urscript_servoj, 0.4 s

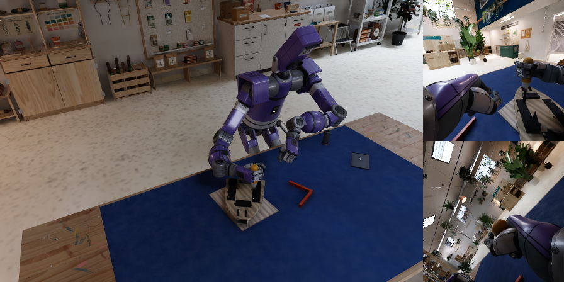R joints 33 41 24 76 125 -69 8, 501 -385 236, 19 98 5, 98 -19 4, 0, tips 36 63 103, 20 35 70, 6 34 69, -9 32 64. L joints 94 1 -82 98 24 -62 92, 458 -267 189, 0 -54 -84, -94 29 -18, 0, tips 35 -65 102, 21 -42 64, 5 -40 64, -10 -38 58. Torso joints 409. Base. Camera 1392 -1050 1104, -77 34 -54, 44 90 -5
servoj([0.5674, 0.7200, 0.4202, 1.3274, 2.1898, -1.2083, 0.1349]) # right
rq_move(255) # right
set_thumb([0.036, 0.063, 0.103]) # right
set_index([0.020, 0.035, 0.070]) # right
set_middle([0.006, 0.034, 0.069]) # right
set_ring([-0.009, 0.032, 0.064]) # right
servoj([1.6380, 0.0129, -1.4373, 1.7117, 0.4248, -1.0898, 1.5975]) # left
rq_move(255) # left
set_thumb([0.035, -0.065, 0.102]) # left
set_index([0.021, -0.042, 0.064]) # left
set_middle([0.005, -0.040, 0.064]) # left
set_ring([-0.010, -0.038, 0.058]) # left
set_torso([0.409])
set_base([0.000, 0.000, 0.0000])

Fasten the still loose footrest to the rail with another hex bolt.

servoj([0.5736, 0.7225, 0.4134, 1.3237, 2.1836, -1.2065, 0.1315]) # right
set_thumb([0.034, 0.066, 0.101]) # right
set_index([0.021, 0.044, 0.057]) # right
set_middle([0.005, 0.045, 0.061]) # right
set_ring([-0.009, 0.041, 0.053]) # right
set_index([0.021, -0.042, 0.065]) # left
set_ring([-0.010, -0.038, 0.059]) # left
